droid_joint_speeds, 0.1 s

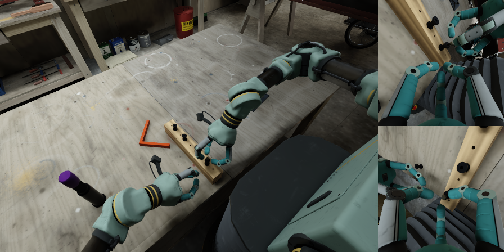R joints 73 31 -92 124 -128 65 0, 367 36 102, -1 57 -82, -22 -80 -55, 32, tips 0 -24 132, 21 12 132, -20 12 132. L joints 46 64 -75 124 -83 40 -68, 345 110 92, 1 -85 -53, 1 -53 85, 11, tips 0 14 147, 12 -6 147, -12 -6 146. Torso joints 340. Base. Camera 151 245 661, 51 -35 -78, -61 -79 -5

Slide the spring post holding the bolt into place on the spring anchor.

[0.23, -0.39, -0.03, -0.18, 0.00, 0.77, 1.06, 0.78, 0.000, 0.000, 0.000, 0.000, 0.000, 0.000, 0.000, 0.000, 0.000, 0.13, 0.02, -0.17, 0.00, 0.08, -0.09, -0.02, 0.92, 0.000, 0.000, 0.000, 0.000, 0.000, 0.000, 0.000, 0.000, 0.000, 0.000, 0.000, 0.000, 0.00]
